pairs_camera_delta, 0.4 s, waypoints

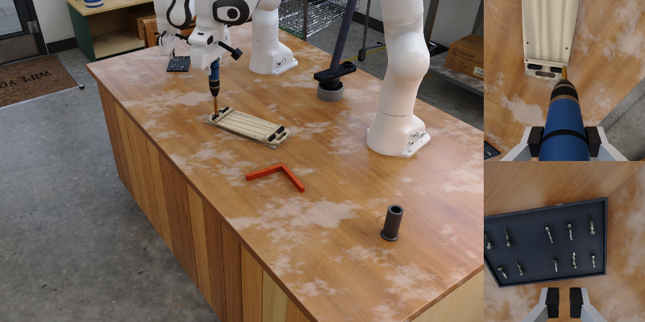R -309 -470 2051, 5 80 59, -16 59 -79, 10. L -97 -312 1553, 2 80 60, -46 55 -70, 37. Camera 917, -2 -80 -60

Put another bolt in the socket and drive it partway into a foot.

R: position x=-1 y=+9 z=+22 rotation rx=+1.0 ry=-2.3 rz=+1.2 grip=+1 | L: position x=+0 y=-2 z=-1 rotation rx=-0.4 ry=+0.2 rz=+0.0 grip=-37
